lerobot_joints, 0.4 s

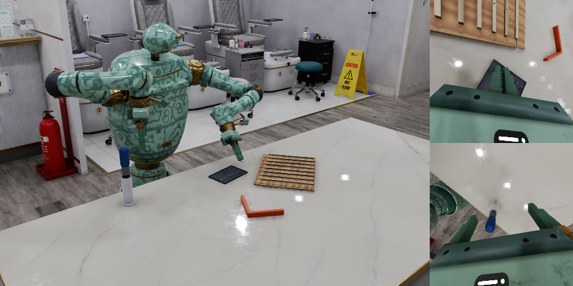R joints 148 64 -122 106 -108 115 -51, 465 -361 281, 0 0 -100, 76 -65 0, 110. L joints 78 41 -91 127 55 -94 144, 504 116 66, 62 -12 -77, 29 -88 37, 6. Torso joints 239. Base. Camera 1573 -1183 816, -63 68 -38, 73 68 0
{"right_j1.pos": 147.6, "right_j2.pos": 64.0, "right_j3.pos": -122.4, "right_j4.pos": 105.7, "right_j5.pos": -108.0, "right_j6.pos": 115.4, "right_j7.pos": -51.4, "right_grip.pos": 100, "left_j1.pos": 78.1, "left_j2.pos": 41.2, "left_j3.pos": -90.9, "left_j4.pos": 126.5, "left_j5.pos": 55.0, "left_j6.pos": -94.4, "left_j7.pos": 144.1, "left_grip.pos": 6, "t1.pos": 239.1, "forward.pos": 0.0, "left.pos": 0.0, "turn_left.pos": 0.0}

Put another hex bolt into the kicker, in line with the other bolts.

{"right_j1.pos": 147.7, "right_j2.pos": 63.9, "right_j3.pos": -122.5, "right_j4.pos": 105.8, "right_j5.pos": -108.2, "right_j6.pos": 115.4, "right_j7.pos": -51.3, "right_grip.pos": 100, "left_j1.pos": 73.2, "left_j2.pos": 59.1, "left_j3.pos": -82.1, "left_j4.pos": 123.4, "left_j5.pos": 55.6, "left_j6.pos": -68.7, "left_j7.pos": 150.8, "left_grip.pos": 0, "t1.pos": 238.8, "forward.pos": 0.0, "left.pos": 0.0, "turn_left.pos": 0.0}
